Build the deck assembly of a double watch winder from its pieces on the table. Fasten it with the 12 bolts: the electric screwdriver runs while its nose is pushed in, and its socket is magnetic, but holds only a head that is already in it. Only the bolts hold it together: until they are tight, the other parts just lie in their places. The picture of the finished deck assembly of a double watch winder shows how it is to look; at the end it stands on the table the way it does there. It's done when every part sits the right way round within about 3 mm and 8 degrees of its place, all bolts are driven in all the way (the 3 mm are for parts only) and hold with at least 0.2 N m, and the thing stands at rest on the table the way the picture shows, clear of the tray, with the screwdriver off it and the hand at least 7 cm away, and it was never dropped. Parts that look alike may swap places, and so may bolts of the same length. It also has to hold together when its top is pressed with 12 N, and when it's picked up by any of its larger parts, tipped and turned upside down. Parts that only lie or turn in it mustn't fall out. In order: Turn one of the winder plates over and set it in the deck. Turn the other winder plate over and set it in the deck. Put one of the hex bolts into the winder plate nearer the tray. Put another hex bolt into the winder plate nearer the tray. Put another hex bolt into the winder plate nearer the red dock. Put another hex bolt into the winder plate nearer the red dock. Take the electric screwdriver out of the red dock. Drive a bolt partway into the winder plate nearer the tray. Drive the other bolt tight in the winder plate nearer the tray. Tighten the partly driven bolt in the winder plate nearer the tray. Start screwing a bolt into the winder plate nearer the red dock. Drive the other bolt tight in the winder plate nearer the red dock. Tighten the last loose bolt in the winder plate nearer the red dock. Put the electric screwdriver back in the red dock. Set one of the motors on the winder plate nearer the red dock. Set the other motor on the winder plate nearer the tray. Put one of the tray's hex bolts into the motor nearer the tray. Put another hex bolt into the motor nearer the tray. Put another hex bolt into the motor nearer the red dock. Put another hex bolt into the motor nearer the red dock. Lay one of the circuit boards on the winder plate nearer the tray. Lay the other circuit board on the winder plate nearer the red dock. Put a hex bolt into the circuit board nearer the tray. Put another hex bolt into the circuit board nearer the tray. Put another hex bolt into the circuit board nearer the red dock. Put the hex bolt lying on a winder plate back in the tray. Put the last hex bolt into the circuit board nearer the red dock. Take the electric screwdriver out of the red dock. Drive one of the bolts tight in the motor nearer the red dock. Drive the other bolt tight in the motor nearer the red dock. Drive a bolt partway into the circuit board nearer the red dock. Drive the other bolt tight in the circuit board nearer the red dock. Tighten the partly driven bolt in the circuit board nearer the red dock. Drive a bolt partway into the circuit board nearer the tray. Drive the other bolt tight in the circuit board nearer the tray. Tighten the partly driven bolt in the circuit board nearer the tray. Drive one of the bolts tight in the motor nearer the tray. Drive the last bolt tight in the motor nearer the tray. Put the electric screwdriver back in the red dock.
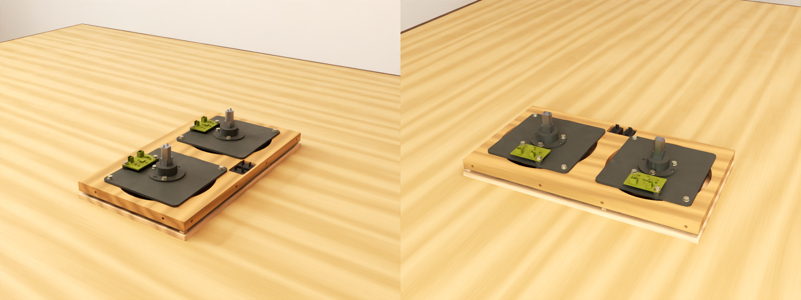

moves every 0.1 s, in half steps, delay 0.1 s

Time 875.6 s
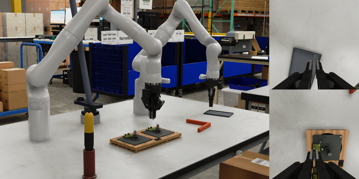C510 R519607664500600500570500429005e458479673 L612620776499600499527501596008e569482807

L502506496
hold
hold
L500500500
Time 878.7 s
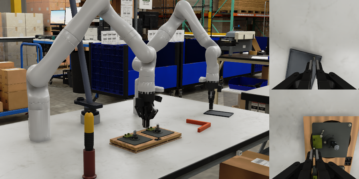C510 R511615656500600500570500429005e459478670 L612621776500600500527500596008e570482806

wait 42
L500500500500502500503
L496502501500502500503
R501502501 L490504501500502500492
L487506504500504500500
R500504500 L487508504500506500500
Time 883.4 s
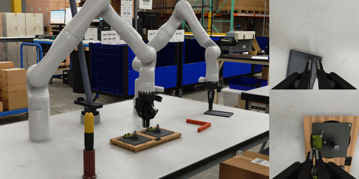C510 R511615656500600500570500429005e459478670 L611622776500600500529501596003e569482807

L487508501
R499504499 L493508496
R500502500 L499506490
R500504500 L501506483
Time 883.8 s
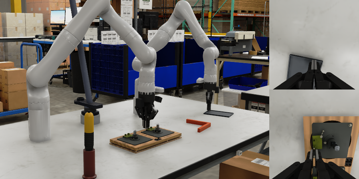C510 R511616656500600500570500429005e459479670 L609623776500600500531500595000e570482806

L501506480
L501506480
L498504486
L497502491
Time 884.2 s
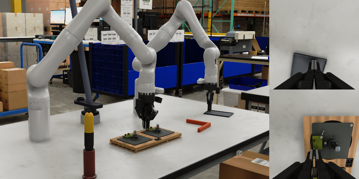C510 R511616656500600500570500429005e460479670 L609623772500600500531500595000e571482804

L502498496500494500500
L508490500500484500514
L517490503500472500509
L520494506499464501500
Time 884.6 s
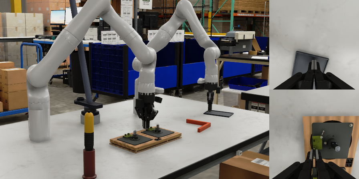C510 R511616656500600500570500429005e460479670 L611622772500600500520500598015e571481802

L517496503500470500500
L507498502500484500500
L503498500
hold
